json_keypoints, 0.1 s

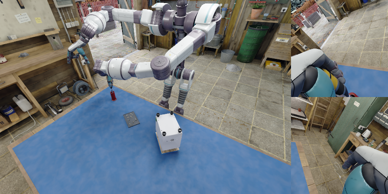R 632 -533 414, 9 -6 -99, 66 -74 11, 85, tips 21 -14 152, 21 130 153, 8 54 92. L 495 -394 185, 1 0 -100, 70 71 0, 27, tips 22 -33 153, 34 -79 154, 9 -81 155. Base. Camera 1087 481 843, -60 -49 -64, -60 80 -5
{"right": {"points": [620.3, -526.2, 533.5, 597.0, -494.1, 408.6, 666.4, -572.5, 419.9], "thumb": [21.4, -14.0, 151.8], "index": [21.3, 129.6, 152.6], "middle": [8.0, 53.9, 92.4]}, "left": {"points": [494.1, -394.4, 305.4, 511.3, -377.7, 185.5, 478.3, -411.0, 185.3], "thumb": [22.1, -32.7, 153.2], "index": [34.4, -78.6, 154.4], "middle": [9.1, -81.4, 154.7]}, "base": [0.0, 0.0, 0.000]}

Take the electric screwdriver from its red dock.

{"right": {"points": [620.3, -526.2, 533.3, 597.0, -494.2, 408.4, 666.3, -572.5, 419.7], "thumb": [21.0, -13.9, 151.7], "index": [21.1, 129.8, 152.8], "middle": [8.0, 54.0, 92.5]}, "left": {"points": [494.5, -394.4, 339.4, 505.9, -383.0, 219.4, 483.6, -405.5, 219.4], "thumb": [25.2, -64.6, 142.2], "index": [31.9, -63.9, 149.5], "middle": [7.9, -65.3, 148.2]}, "base": [0.0, -0.1, 0.000]}
